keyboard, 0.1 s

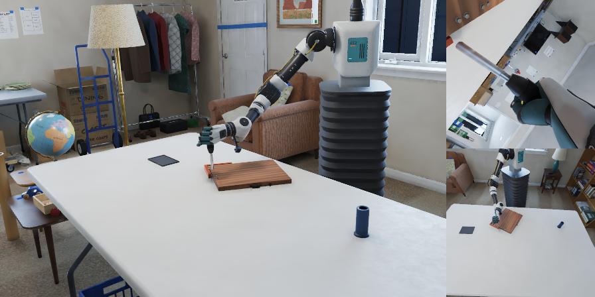R -141 515 1842, -99 6 14, -14 3 -99, 0, tips 35 64 103, 20 38 68, 5 37 67, -9 34 62, -23 34 57. Base. Camera 692, -1 29 96, 100 4 0

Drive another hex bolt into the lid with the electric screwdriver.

> f1 w5 j1
